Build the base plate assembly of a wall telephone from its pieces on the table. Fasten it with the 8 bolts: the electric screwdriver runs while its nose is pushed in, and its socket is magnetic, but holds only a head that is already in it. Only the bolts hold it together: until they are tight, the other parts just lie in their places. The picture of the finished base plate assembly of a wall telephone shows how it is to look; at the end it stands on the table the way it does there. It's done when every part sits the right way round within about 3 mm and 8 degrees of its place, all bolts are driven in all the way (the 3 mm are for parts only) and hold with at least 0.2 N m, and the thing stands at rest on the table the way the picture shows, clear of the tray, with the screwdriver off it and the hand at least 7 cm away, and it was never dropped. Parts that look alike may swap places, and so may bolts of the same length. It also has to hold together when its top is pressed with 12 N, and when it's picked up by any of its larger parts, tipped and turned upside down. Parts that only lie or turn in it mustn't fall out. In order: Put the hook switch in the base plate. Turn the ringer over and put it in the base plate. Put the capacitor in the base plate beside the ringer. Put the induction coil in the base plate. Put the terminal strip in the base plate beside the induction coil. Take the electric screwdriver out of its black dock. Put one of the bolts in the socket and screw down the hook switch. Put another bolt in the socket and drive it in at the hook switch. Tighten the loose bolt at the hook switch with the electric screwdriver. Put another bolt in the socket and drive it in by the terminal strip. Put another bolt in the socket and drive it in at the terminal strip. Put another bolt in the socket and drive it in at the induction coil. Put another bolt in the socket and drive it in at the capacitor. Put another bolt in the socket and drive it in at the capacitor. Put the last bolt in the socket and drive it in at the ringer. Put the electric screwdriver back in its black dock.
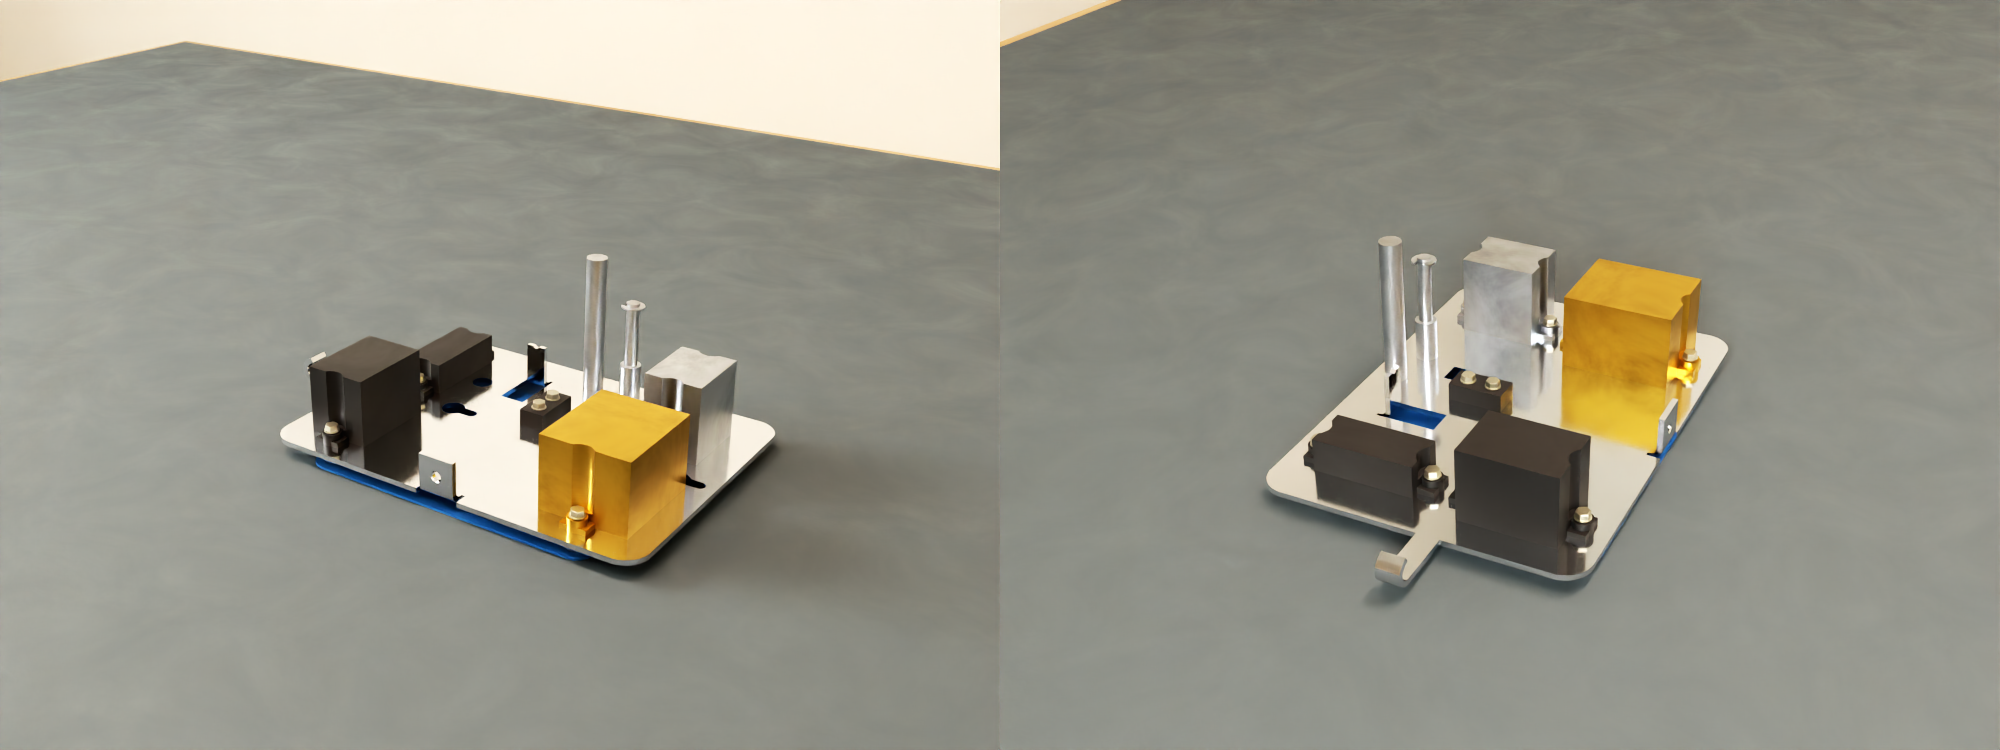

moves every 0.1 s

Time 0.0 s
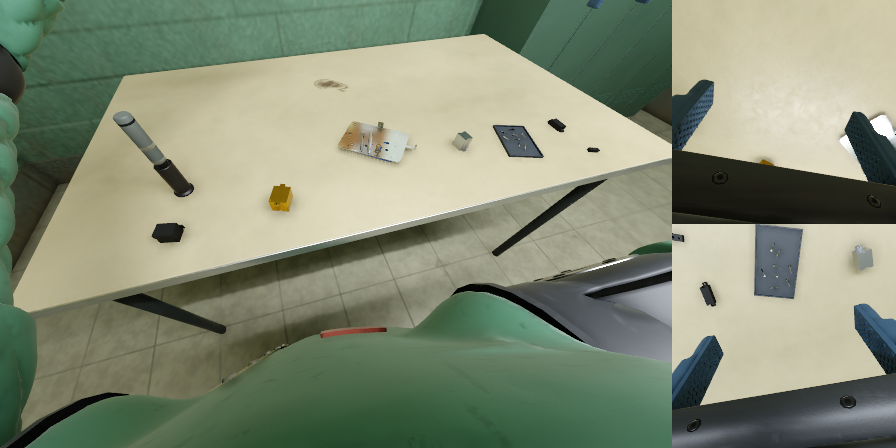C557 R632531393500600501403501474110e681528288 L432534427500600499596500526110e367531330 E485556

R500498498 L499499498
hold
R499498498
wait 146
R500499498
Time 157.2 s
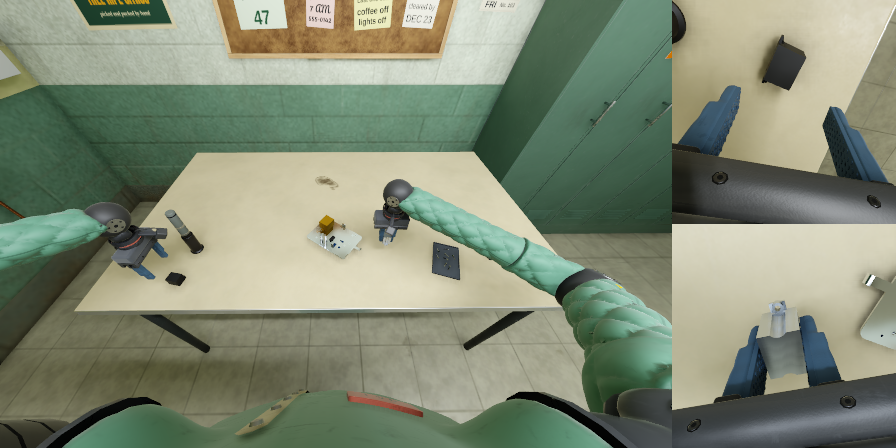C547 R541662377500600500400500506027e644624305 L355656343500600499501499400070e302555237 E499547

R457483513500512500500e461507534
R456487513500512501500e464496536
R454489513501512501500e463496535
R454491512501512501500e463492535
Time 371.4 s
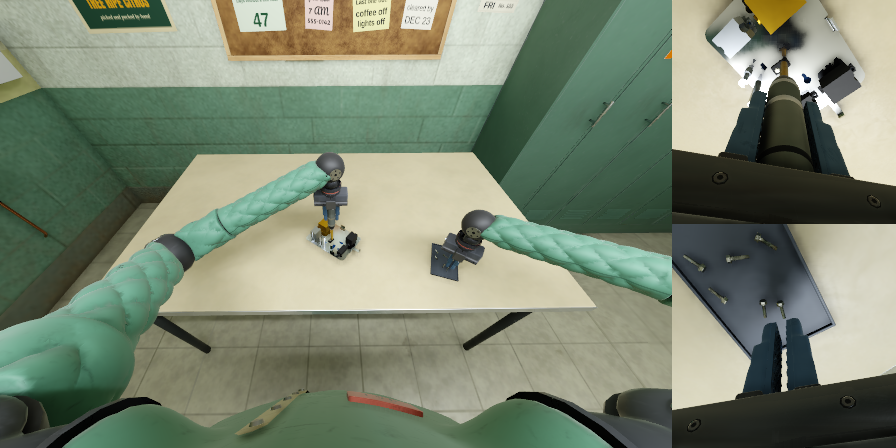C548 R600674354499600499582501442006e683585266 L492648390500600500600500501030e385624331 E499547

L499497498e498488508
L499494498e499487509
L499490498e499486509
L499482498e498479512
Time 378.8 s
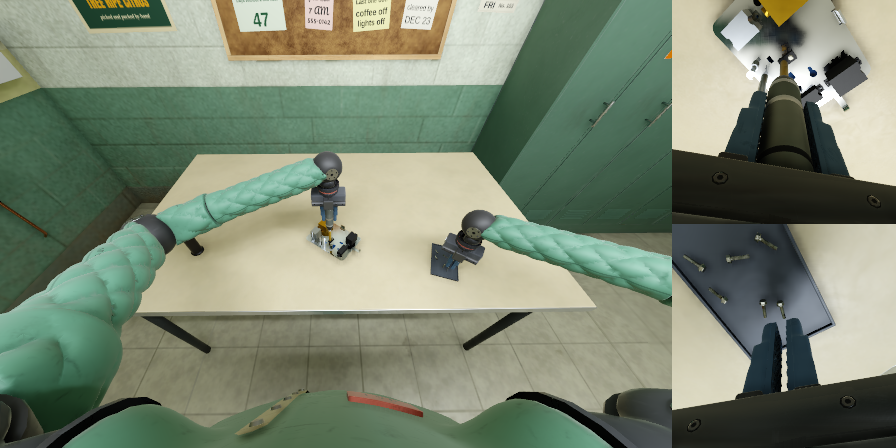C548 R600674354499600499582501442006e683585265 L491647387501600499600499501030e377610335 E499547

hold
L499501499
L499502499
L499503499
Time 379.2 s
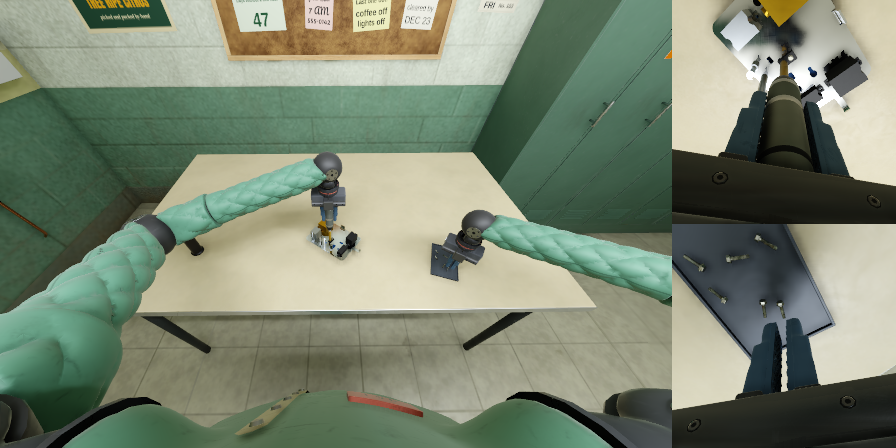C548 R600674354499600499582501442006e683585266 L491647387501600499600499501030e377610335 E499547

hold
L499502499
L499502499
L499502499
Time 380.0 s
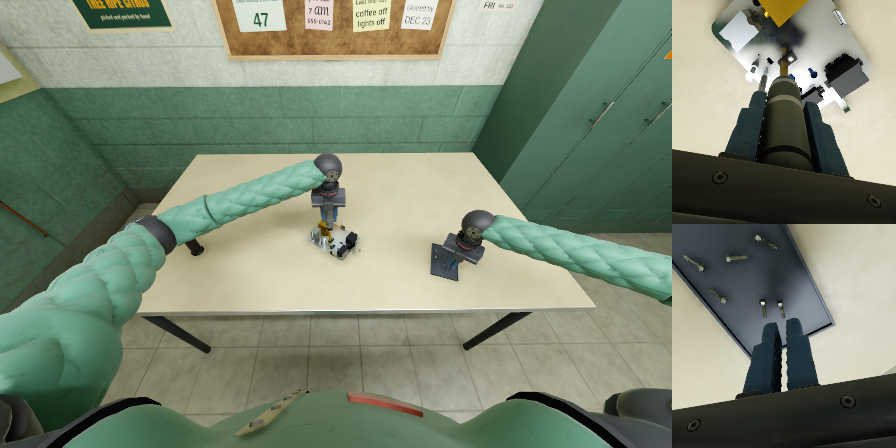C547 R600674354499600499582501442006e683585266 L491648388500600499600500501030e377611335 E499547

hold
L499502499
L499503499
hold
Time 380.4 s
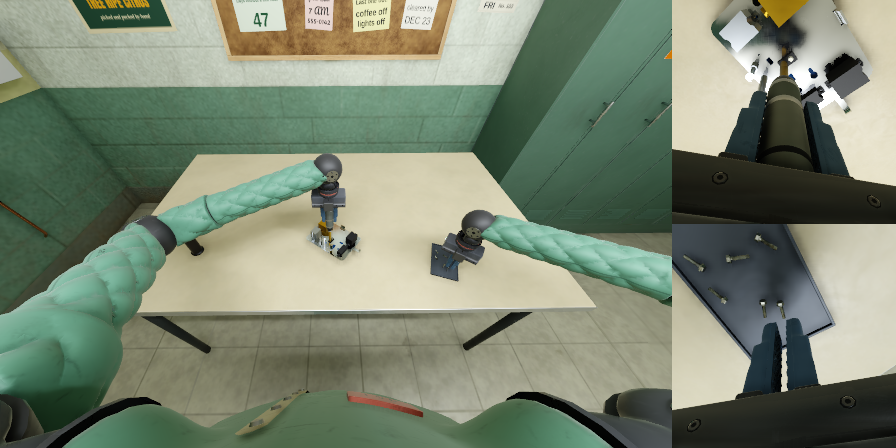C547 R600674354499600499582501442006e683585266 L491648388500600499600500501030e377611335 E499547

hold
hold
L499503499
hold
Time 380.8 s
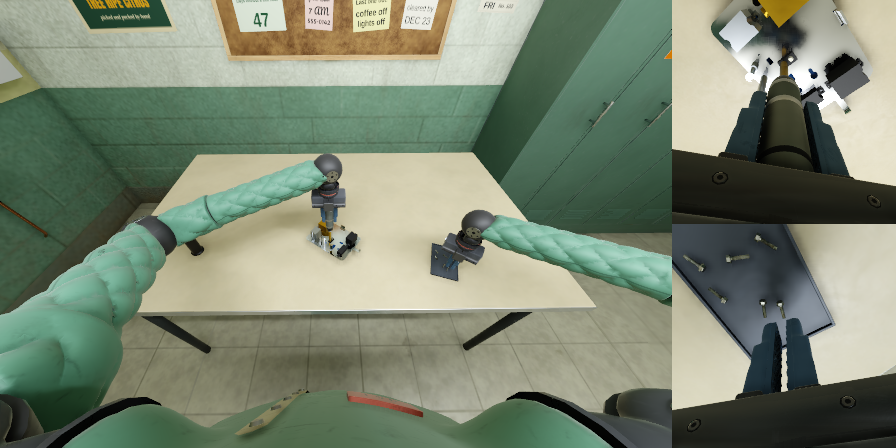C547 R600674354499600499582501442006e683585266 L491648388500600499600500501030e377611335 E499547

hold
hold
hold
L499503499
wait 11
Le528561476
hold
hold
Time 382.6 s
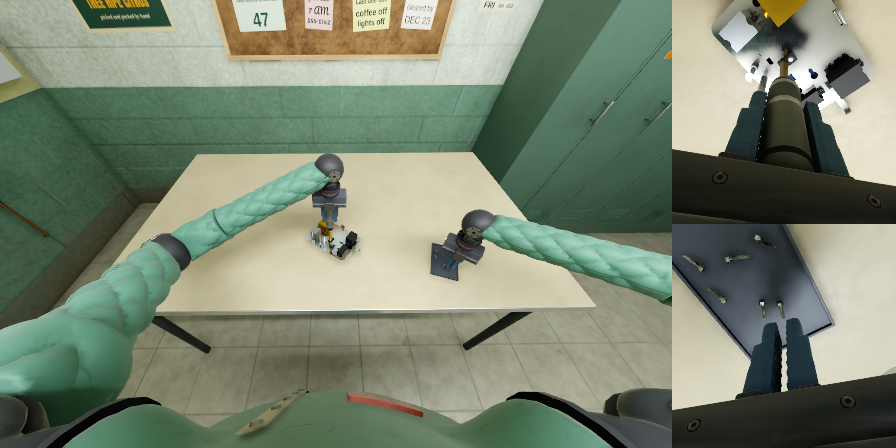C547 R600674354498600499582501442006e683585266 L491648388500600500600500501030e383623331 E499547

L497504499
hold
hold
hold
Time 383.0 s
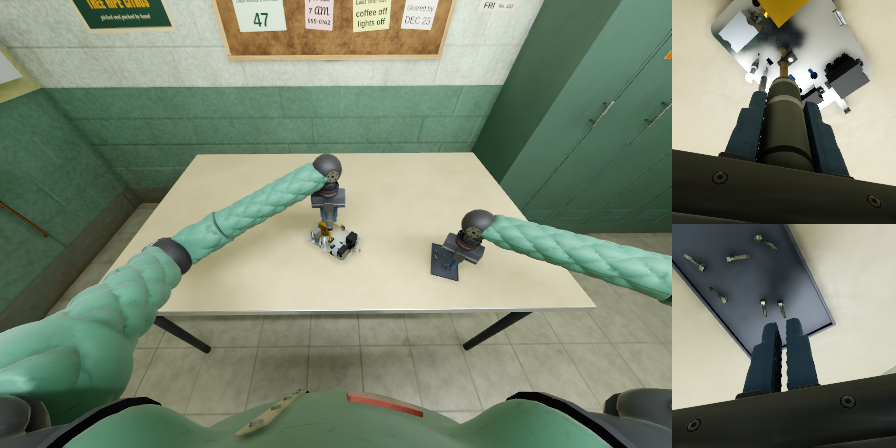C547 R600674354499600499582501442006e683585266 L491648388501600500600499501030e383625329 E499547

hold
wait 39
L499503499
hold
hold
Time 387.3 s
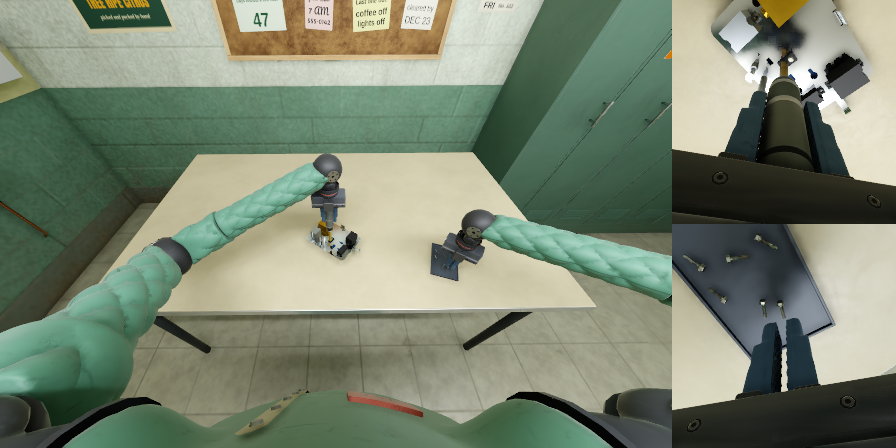C547 R600674354499600499582501442006e683585266 L491648388500600500600500501030e383625329 E499547

hold
hold
hold
hold
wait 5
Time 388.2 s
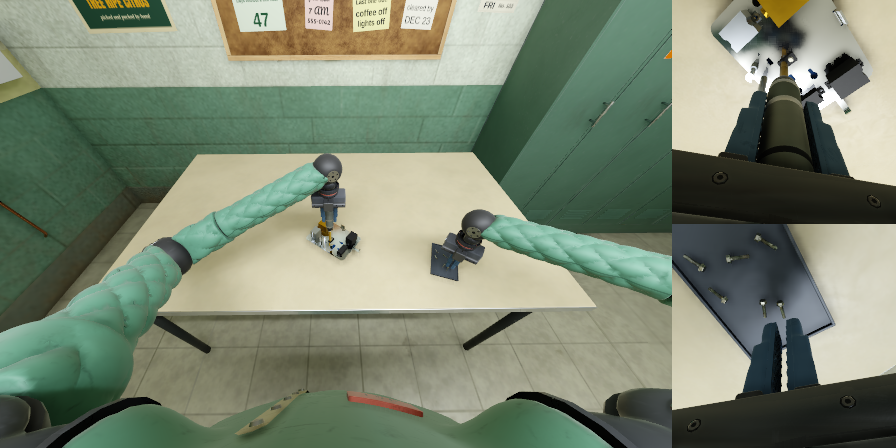C547 R600674354499600499582501442006e683585266 L491648388500600500600500501030e383625329 E499547

hold
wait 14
R500501499 L499501499e501497503
R500504499500499500500 L499500499e499492505
R500507498 L499497499e498488507
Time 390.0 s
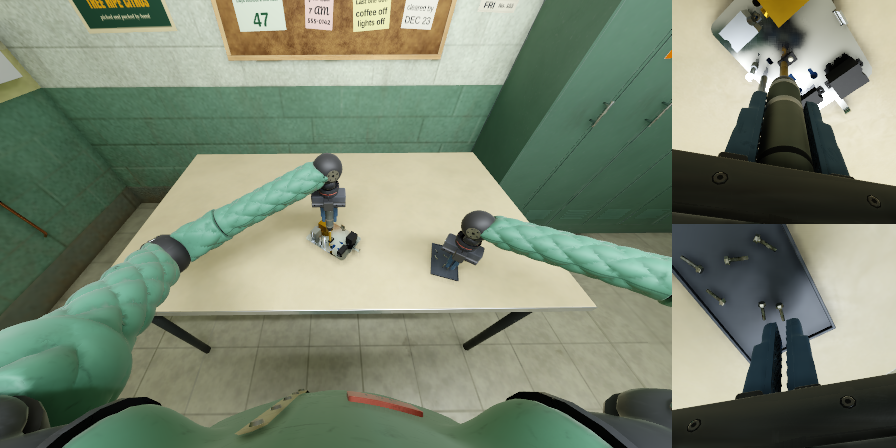C547 R600675354498600499582501443006e683585266 L491648388500600499600500501030e382624330 E499547

R500510498500499500500 L499494499e497486508
R499511498500499500500 L499489498e497485509
R499509499 L498485498e498483510
R499506499501499500500 L499482499e499482510
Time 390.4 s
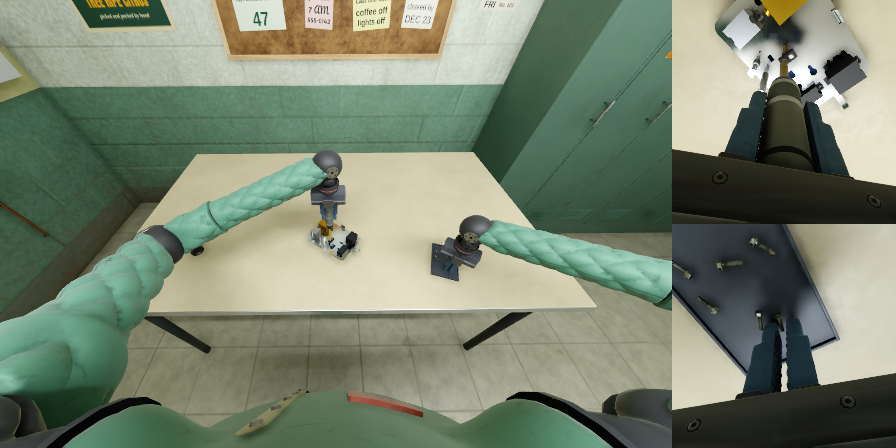C548 R600680353498600499583501444006e682586265 L490644387500600499600500501030e380617332 E499547

R499504499 L499485499e500484509
R499503499 L499491499
R499502499
hold
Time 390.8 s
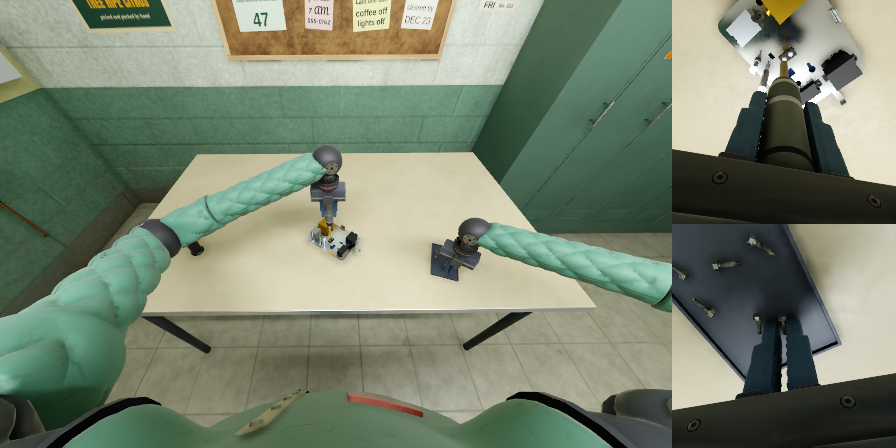C548 R600682353498600500583501444006e682587266 L491642387500600499600500501030e379613334 E499547

L499498499
R499499499500500500497
hold
hold
hold
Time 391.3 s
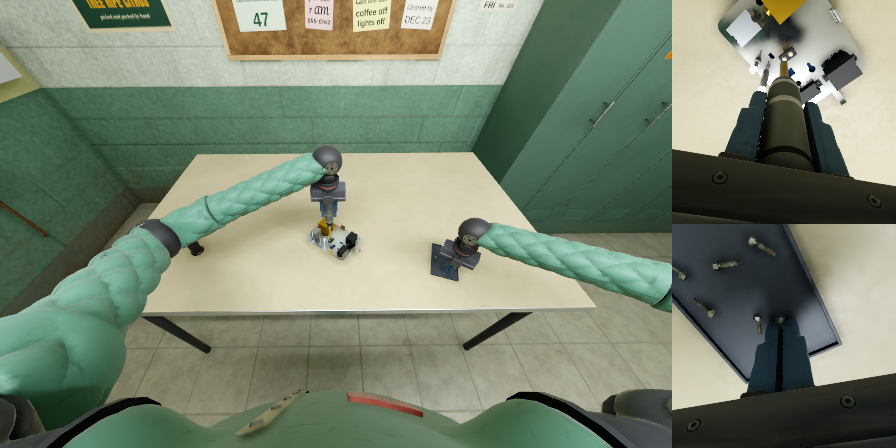C548 R600682353498600500583501444002e682587266 L491642387500600499600500501030e379613334 E499547

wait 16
R499498499
R499497499
R498494500499502500500
R495490501498505501500
R490488504497511503500
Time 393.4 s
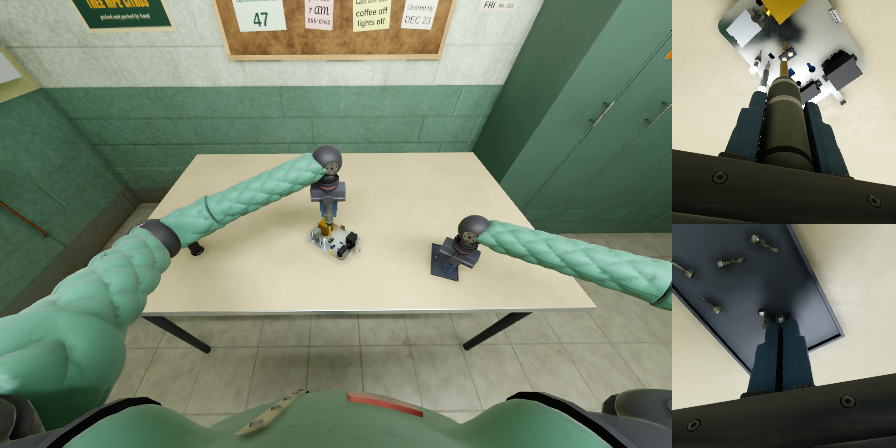C548 R599680354497600498580501440002e682587266 L491642387500600499600500501030e379613334 E499547

R484489508494519506500
R479491511491526508500
R475493513489531508500e488516522
R474494514487533507500
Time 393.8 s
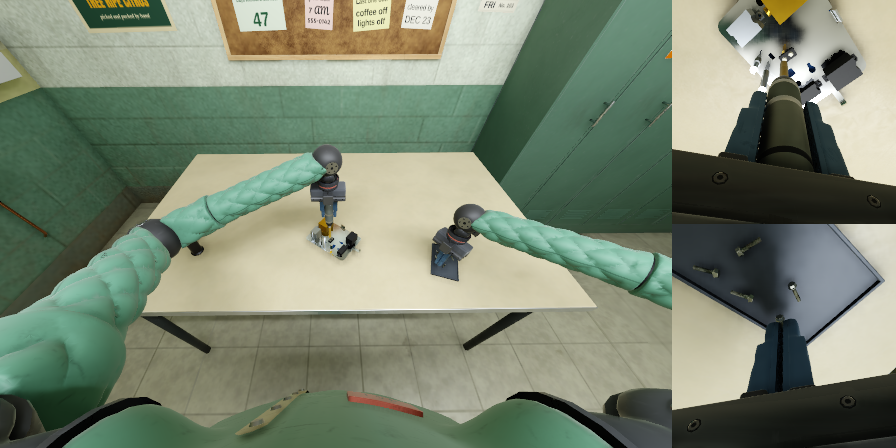C548 R590676359483598488551498414002e679591272 L491641387500600499600500501030e379613334 E499547

R474494515485533507500
R474495516484532506500
R473496516483532505500
R474494516481531504500
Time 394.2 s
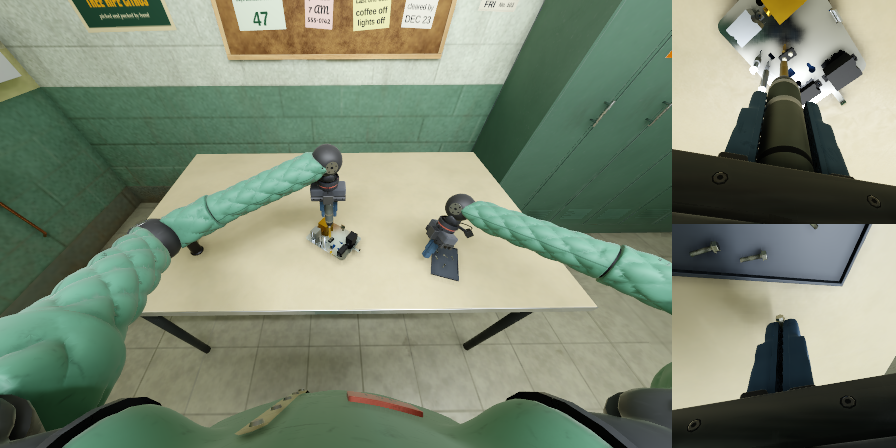C548 R579675366467591476507478403002e673598280 L491641387500600499600500501030e379613334 E499547

R475493516480530503500
R474492517479529502500
R473492516478528501500e477516526
R472493515476528500500
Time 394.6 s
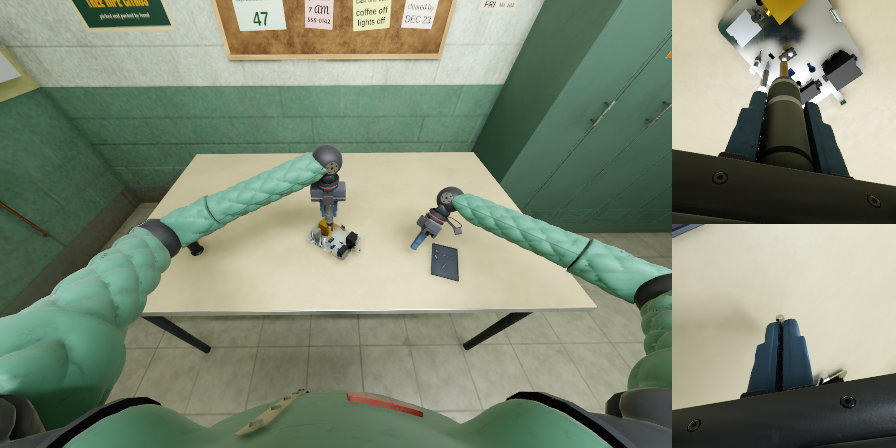C548 R568672373452581466469448420002e666606288 L491642387500600499600500501030e379614334 E499547

R473492514474527499500
R475492514474525498500
R475491516473524498500
R474492516472523497500
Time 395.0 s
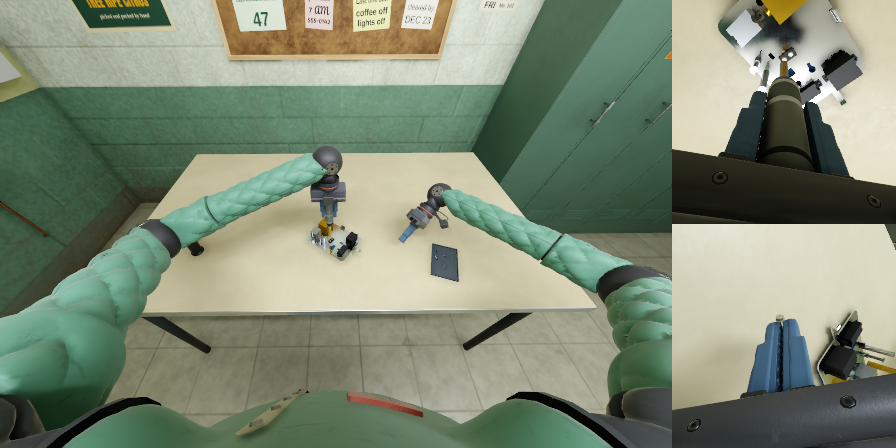C548 R559670379441569457448427456002e658611296 L491642387500600499600500501030e379613334 E499547

R474492517471521496500e473512528
R474492517470520495500
R474492516469519495500
R474492514469517495500
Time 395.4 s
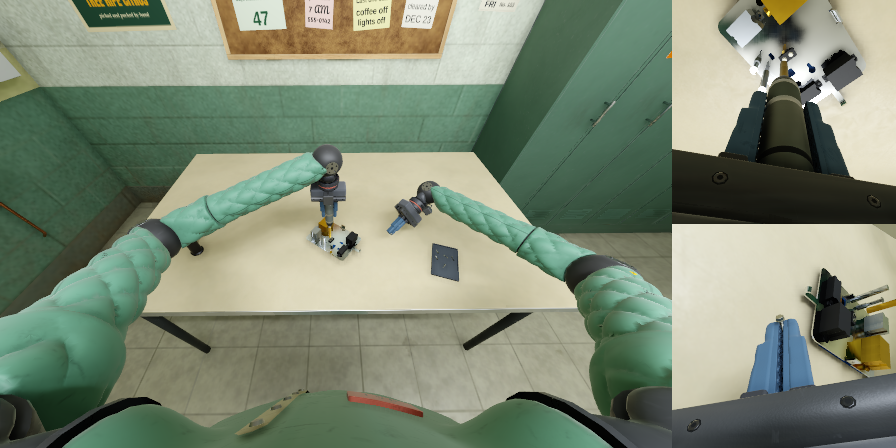C548 R547667388430549449437424514002e648615306 L491641387500600499600500501030e379613334 E499547

R475492515468515494500
R475491516467514493500e469507526
R476491515467512493500
R477491515467511493500 L501497500e504496504
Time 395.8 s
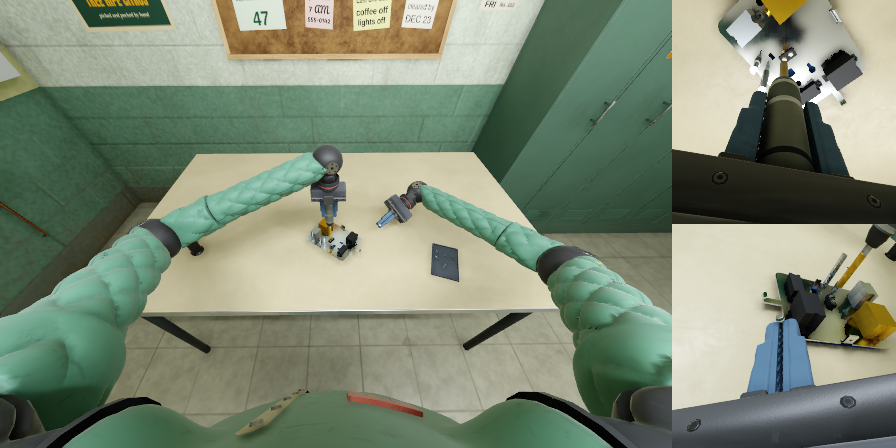C548 R539664394424532444437444554002e638618314 L491641387500600499600500501030e379613334 E499547

R476492516466509493500 L505496501e506491508
R478493516467507493500 L512492504e510482515
R480497515469505493500 L520488508e518482519
R484501512474504494500 L529482513e526475525
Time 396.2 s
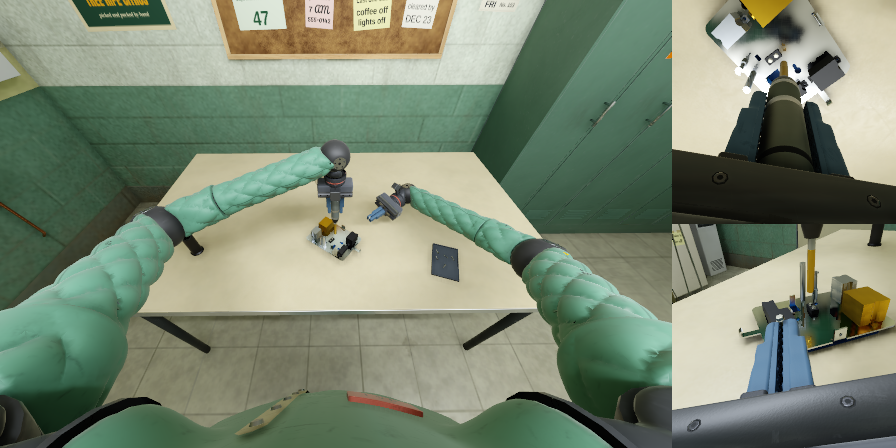C548 R529662402420510441440489579002e627620322 L498638389500600499600500501030e383607339 E499547

R489507507484502496500 L534480516e532471527
R493510501492501498500 L537477519
R496509499 L538478520
R498505498 L537480518e542488518
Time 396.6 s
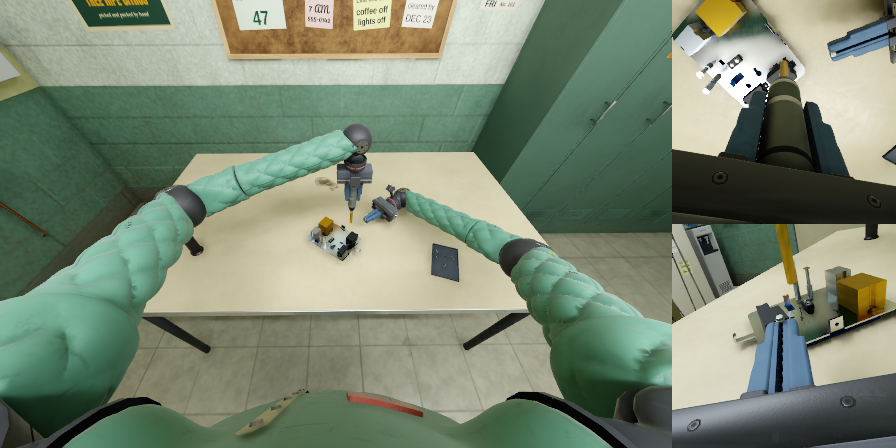C548 R527667403419505441441499581002e621622324 L512632397500600499600500501030e397598348 E499547

L536480516
L531482514
L523488510
L514493506
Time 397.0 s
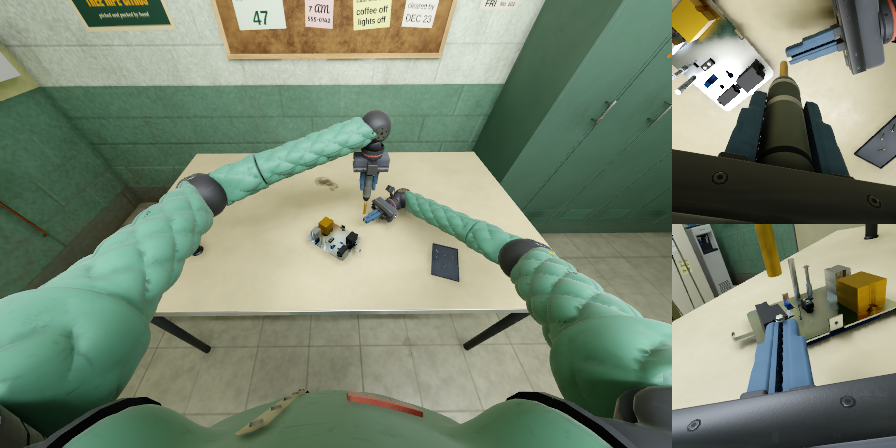C548 R526667403419505441441499581002e621623324 L525625403500600499600500501030e410593353 E499547

L507498502
L501500501
hold
hold
hold
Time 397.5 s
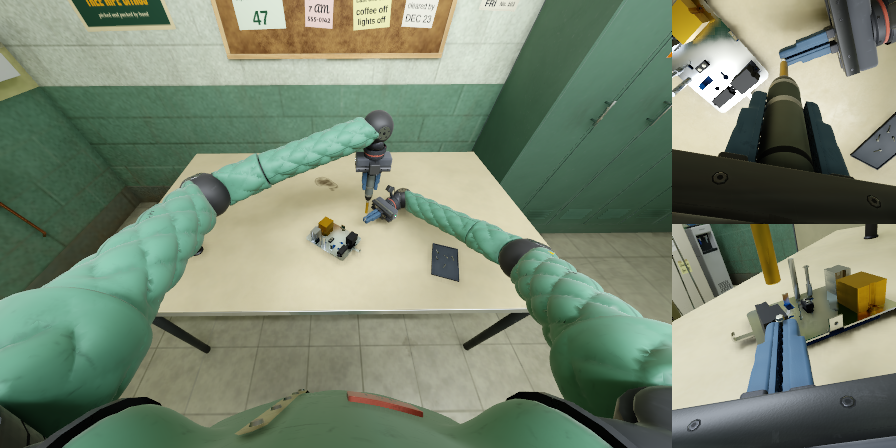C548 R526667403419505441441499581002e621623324 L527626404500600499600500501030e412593354 E499547

hold
hold
R499499499
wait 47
L499498499
L499500498
